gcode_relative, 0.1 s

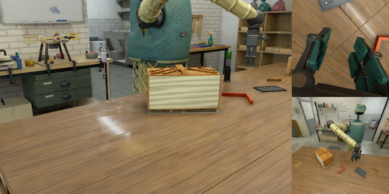R 710 32 163, -1 -1 -100, 53 -85 0, 44. Base. Camera 1552 -1231 387, -79 54 -29, 56 83 -1

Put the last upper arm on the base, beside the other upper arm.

G91 G1 X-2.1 Y22.3 Z-4.0 A-0.1 B0.0 C1.2 S43.9
